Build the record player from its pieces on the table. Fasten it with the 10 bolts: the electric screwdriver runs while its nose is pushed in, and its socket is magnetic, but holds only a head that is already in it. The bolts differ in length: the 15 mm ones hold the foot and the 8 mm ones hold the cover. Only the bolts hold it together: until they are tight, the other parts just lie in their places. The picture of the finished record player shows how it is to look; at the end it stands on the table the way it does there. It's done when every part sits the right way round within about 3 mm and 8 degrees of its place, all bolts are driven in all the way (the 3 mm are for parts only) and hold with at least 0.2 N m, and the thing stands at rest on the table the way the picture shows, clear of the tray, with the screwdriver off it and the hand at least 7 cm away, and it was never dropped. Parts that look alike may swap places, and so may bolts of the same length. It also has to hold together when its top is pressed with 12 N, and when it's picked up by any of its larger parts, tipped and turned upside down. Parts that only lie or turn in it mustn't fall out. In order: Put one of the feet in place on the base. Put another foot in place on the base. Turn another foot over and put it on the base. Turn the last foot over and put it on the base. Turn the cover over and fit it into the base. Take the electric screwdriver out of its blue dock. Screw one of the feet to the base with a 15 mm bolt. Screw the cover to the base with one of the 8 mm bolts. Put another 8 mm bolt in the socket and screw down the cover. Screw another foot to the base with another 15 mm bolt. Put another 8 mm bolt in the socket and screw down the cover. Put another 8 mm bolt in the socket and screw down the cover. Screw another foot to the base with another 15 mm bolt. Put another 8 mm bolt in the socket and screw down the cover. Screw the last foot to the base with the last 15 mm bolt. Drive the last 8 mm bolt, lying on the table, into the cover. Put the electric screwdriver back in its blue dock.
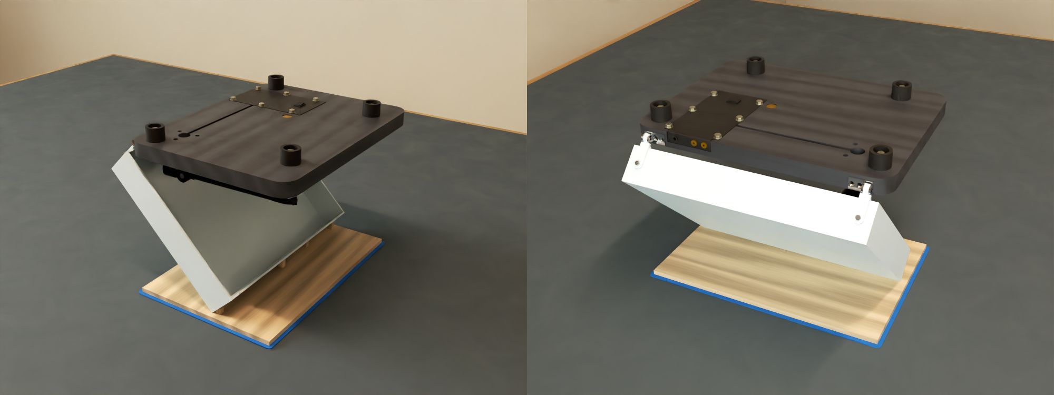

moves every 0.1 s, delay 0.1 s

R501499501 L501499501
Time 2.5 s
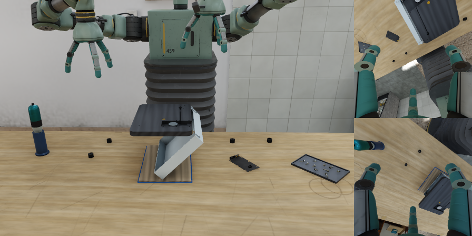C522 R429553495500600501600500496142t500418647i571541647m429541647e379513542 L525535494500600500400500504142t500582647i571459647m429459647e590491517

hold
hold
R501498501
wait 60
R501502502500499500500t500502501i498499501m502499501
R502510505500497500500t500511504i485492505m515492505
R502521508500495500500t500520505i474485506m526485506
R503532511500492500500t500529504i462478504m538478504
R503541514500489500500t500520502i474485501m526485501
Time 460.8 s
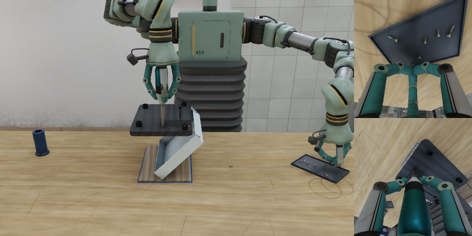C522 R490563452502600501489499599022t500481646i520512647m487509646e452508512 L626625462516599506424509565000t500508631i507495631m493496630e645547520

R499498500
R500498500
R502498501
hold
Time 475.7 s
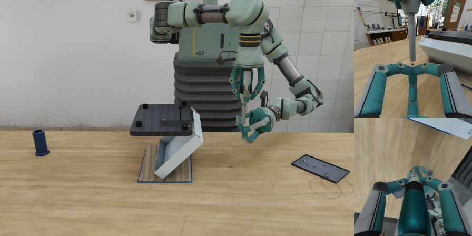C522 R552569467503600502518498598022t500481646i520512647m487509646e493514507 L551599467427507432438452562000t500508631i507495631m493496630e641602558

R500498502500482500500
R501498503500483500500
R500499502501485499500
R500500502501485499500
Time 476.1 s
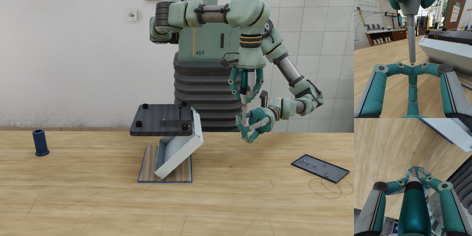C522 R553569467503600503500497600022t500481646i520512647m487509646e494513507 L551598467427507432438452562000t500508631i507495631m493496630e641602558

R499501502501484499500
R499501502500489500500
R498500502499511501500
R498499501498535501500
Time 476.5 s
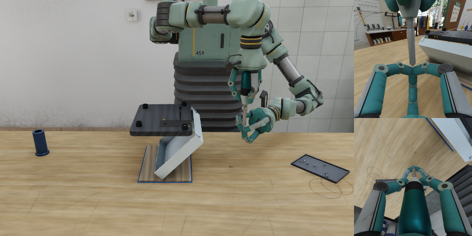C522 R553570467503600504484496599022t500481646i520512647m487509646e494514507 L551598467427507432438452562000t500508631i507495631m493496630e641602558

R498498502498552501500
R498499503497557501500
R499499504497558501500
R500499503497558502500
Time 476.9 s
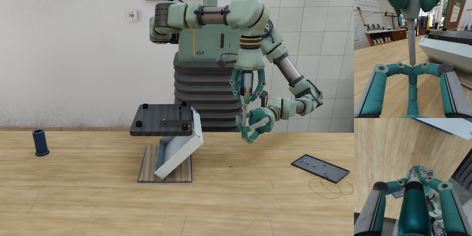C522 R553571467502600500541499591022t500481646i520512647m487509646e492515507 L551598467427507432438452562000t500508631i507495631m493496630e641602558

R501498502497558502500
R501499502497558502500e509508499
R500499502497556501500
R499500502497551501500
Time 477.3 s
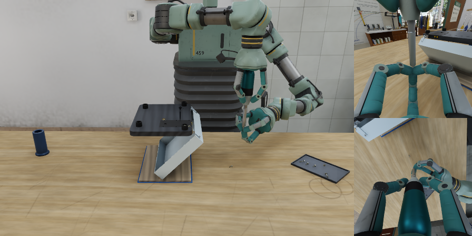C522 R553571467498600495593504537022t500481646i520512647m487509646e494516506 L551598467427507432438452562000t500508631i507495631m493496630e641601558

R499500503497538501500
R500499503498522501500
R500497503500501500500
R499496502501484500500
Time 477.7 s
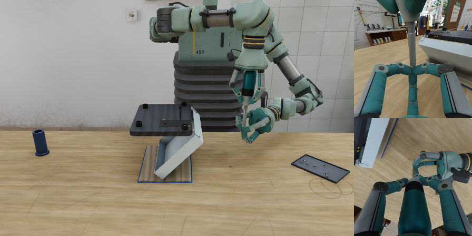C522 R553571467495600494600506503022t500481646i520512647m487509646e495517506 L551599467427507432438452562000t500508631i506495631m493495631e641601558

R499496502502474500500
R498496501502469500500m529482476
R498497501502460499500
R498498501503451499500
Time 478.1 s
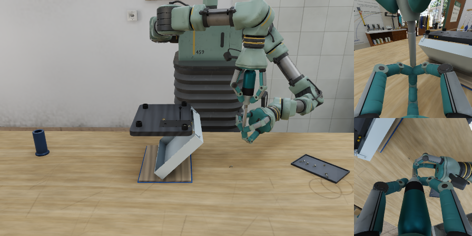C522 R553571467496600495594505533022t500481646i520512647m487509646e494516507 L551598467427507432438452562000t500508631i507495631m493496630e641601558

R499499502503445499500
R499499502503443499500
R499499501503442499500
R498498500503442499500
